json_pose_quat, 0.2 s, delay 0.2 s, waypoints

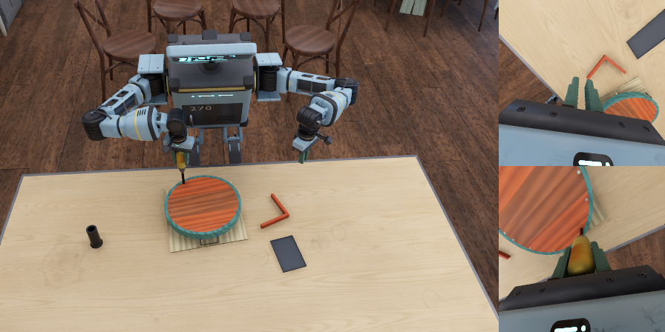R 390 -137 208, 0 0 -100, -29 -96 0, 35. L 461 340 256, 0 0 -100, 71 -71 0, 13. Base. Camera 1692 -21 1495, -69 8 -71, 10 100 3
{"right": {"position": [0.390, -0.137, 0.208], "rotation": [0.002, -0.989, 0.146, -0.001], "gripper": 0.035}, "left": {"position": [0.461, 0.340, 0.256], "rotation": [0.001, -0.924, -0.383, 0.000], "gripper": 0.013}, "base": [0.000, 0.000, 0.000]}

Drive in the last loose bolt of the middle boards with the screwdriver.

{"right": {"position": [0.409, -0.149, 0.228], "rotation": [0.002, -0.989, 0.146, 0.000], "gripper": 0.020}, "left": {"position": [0.461, 0.339, 0.256]}, "base": [0.001, 0.000, 0.000]}
